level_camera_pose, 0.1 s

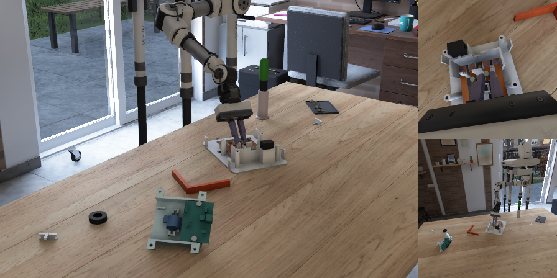R 100 721 1781, 22 79 -57, -93 -2 -37, 13. Base. Camera 779, 0 37 93, 100 0 0
R525680695522579443407498463013 B500500500

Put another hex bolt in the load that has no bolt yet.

R525682695522579443407498463000
